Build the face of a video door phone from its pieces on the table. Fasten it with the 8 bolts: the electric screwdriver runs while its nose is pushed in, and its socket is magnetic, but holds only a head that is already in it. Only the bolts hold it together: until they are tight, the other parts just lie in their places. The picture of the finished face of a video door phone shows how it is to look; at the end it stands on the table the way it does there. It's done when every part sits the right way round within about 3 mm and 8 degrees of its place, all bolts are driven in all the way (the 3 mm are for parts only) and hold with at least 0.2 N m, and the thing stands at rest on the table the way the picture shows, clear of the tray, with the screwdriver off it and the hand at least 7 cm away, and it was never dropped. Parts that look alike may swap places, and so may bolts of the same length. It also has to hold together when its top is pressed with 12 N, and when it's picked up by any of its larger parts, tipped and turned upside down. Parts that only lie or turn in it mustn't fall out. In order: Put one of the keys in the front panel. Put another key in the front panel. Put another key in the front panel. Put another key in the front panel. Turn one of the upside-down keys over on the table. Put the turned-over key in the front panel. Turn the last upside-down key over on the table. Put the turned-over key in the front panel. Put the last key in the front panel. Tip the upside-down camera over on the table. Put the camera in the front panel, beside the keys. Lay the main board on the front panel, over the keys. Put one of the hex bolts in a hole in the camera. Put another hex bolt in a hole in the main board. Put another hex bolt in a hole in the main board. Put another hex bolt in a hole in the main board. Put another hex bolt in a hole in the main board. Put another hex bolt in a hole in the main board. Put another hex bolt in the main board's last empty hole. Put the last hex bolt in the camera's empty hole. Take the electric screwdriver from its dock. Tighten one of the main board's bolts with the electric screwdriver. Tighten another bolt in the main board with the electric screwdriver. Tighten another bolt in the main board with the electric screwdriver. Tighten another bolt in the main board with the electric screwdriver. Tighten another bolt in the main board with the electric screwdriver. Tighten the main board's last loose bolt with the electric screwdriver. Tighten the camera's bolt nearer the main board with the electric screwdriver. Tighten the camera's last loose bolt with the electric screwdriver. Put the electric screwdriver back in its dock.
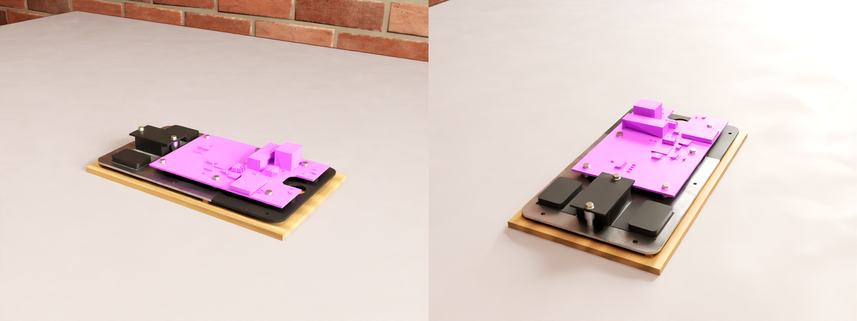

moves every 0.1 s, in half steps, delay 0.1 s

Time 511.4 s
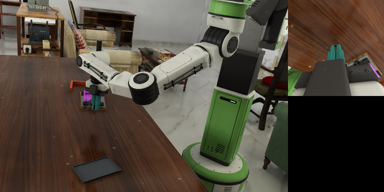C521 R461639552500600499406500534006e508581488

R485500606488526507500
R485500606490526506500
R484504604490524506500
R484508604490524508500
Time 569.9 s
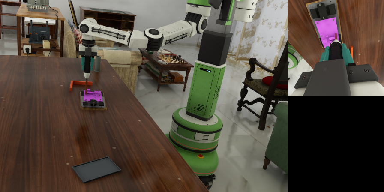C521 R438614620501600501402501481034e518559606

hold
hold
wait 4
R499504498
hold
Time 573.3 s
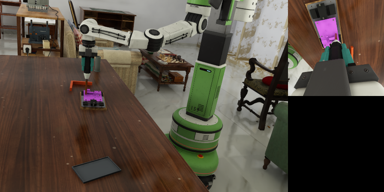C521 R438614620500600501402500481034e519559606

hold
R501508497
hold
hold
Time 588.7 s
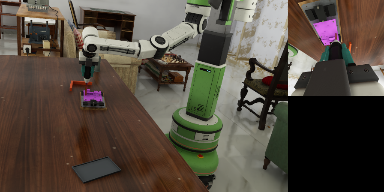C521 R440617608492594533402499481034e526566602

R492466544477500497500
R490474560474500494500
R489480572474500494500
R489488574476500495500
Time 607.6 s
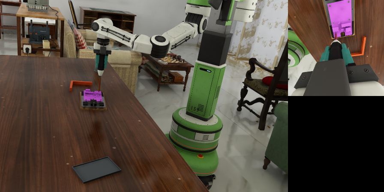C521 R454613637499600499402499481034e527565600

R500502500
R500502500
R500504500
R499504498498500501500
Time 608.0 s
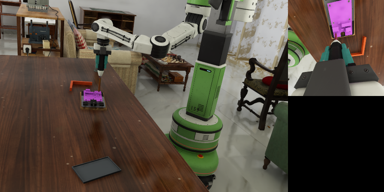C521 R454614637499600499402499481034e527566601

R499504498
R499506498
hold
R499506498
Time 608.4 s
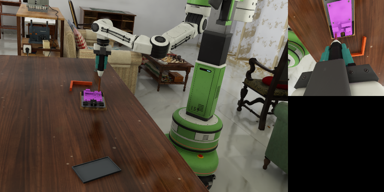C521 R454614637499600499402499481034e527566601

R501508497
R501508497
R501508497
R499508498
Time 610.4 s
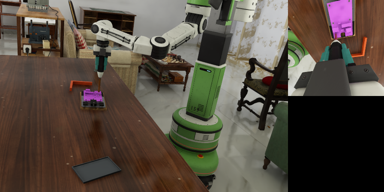C521 R454616637500600499402499481034e527567601

hold
R500508500
hold
hold
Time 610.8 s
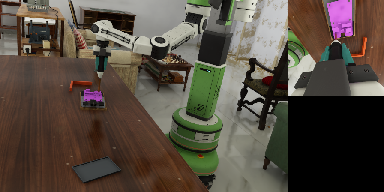C521 R454616637499600499402499481034e527567601

R499508498
hold
hold
hold
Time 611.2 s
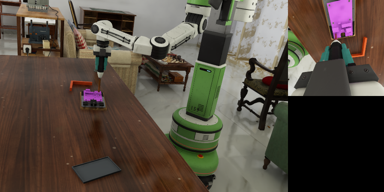C521 R454616637500600499402499481034e527567601

hold
hold
hold
hold
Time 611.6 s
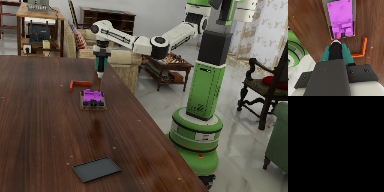C521 R454616637500600499402499481034e527567601

hold
hold
hold
hold
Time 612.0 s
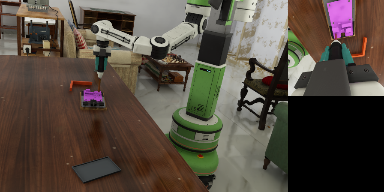C521 R454616637500600499402499481034e527567601

hold
hold
hold
hold
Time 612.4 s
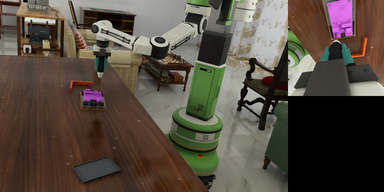C521 R454616637500600499402499481034e527567601

hold
hold
R499504498
hold
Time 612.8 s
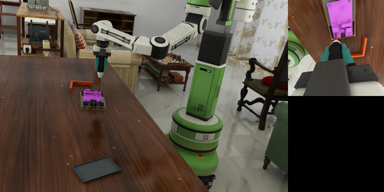C521 R454616637500600499402499481034e527567601

R500502500
R500502504494500500500
R496500512487500499500
R494502522481500497500e469478519
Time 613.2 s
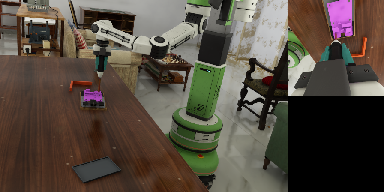C521 R454616638500600497402499481034e527567601

R493504531474500495500e453464528
R494506537467500494500e442454537
R495508539465500495500e440450544
R495504535470500495500e446452546
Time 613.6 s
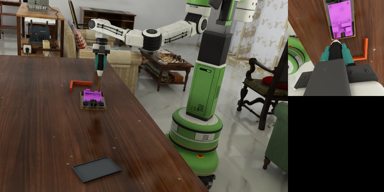C521 R453616645504597477402500481034e517560607

R497500523480500498500e461460536
R496492512488500498500e476468521
R499480498500500500500e497466497
R504468483507500501500
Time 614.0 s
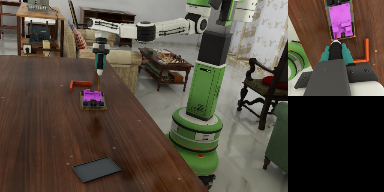C521 R452616649506594466402500481034e509551614

R508464466517500504500
R510468450521500504500
R513474432524500505500e563498437
R517482420524500505500
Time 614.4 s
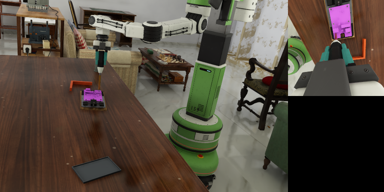C521 R453610641503598481402499481034e516549605

R517490420523500503500
R515496427519500503500
R512498445514500503500
R509498464510500502500
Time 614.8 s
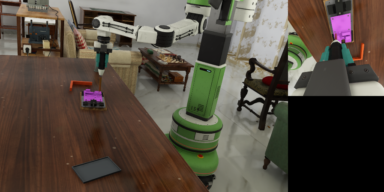C521 R457609625500600496402499481034e530551594

R504498483
hold
hold
hold
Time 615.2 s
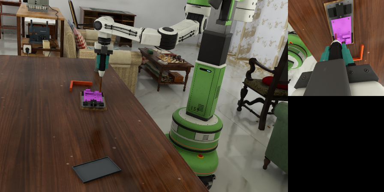C521 R458609621499600499402499481034e534553592

hold
hold
hold
hold
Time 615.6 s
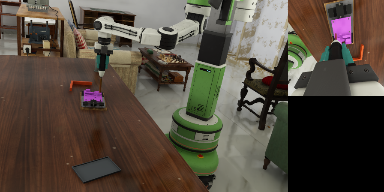C521 R458609621499600499402499481034e534553592

hold
hold
hold
hold
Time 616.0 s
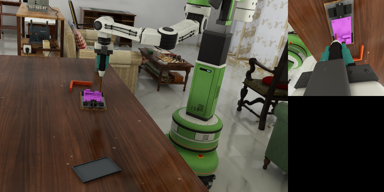C521 R458609621499600499402499481034e534553592

hold
hold
hold
R502496499
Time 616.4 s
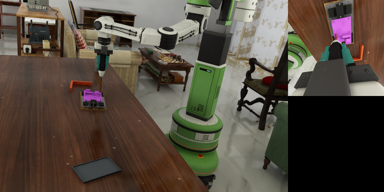C521 R458609621499600499402499481034e534553592

hold
hold
hold
hold
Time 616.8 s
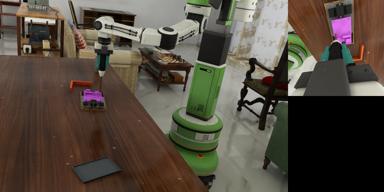C521 R458609621499600499402499481034e535553592

hold
R501500502
R501502502
R502504504
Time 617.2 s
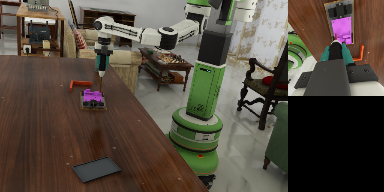C521 R458609621499600499402499481034e535553592

R502506504e500498500
R502508504
R502508504
R502508506
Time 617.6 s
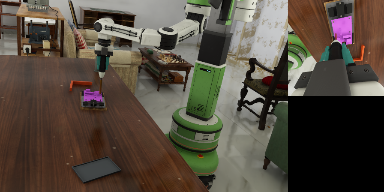C521 R458611622499600499402499481034e535553592

R502506506
R502506504
R500504500
R500504500
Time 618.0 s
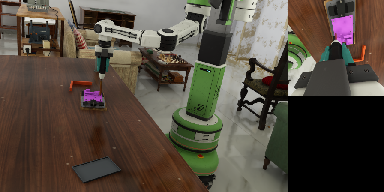C521 R458613623499600499402499481034e535554592

R500504500
hold
R500506500
R498506501
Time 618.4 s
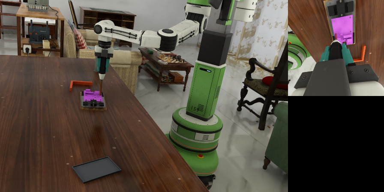C521 R458614623499600499402499481034e535555592

R498506501
R498506501
hold
R500508500
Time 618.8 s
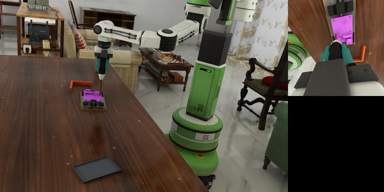C521 R458614623499600499402499481034e534555593

hold
R500508500
hold
R500508500
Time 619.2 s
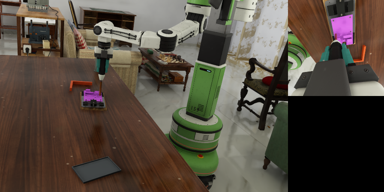C521 R458615623499600499402499481034e534556593

hold
hold
hold
R501508497
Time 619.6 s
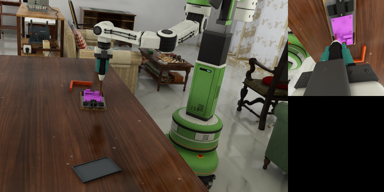C521 R458615623499600499402499481034e534556593

hold
hold
R500506500
R500508500
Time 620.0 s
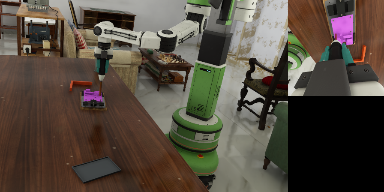C521 R458615623499600500402499481034e534556593

hold
hold
hold
hold
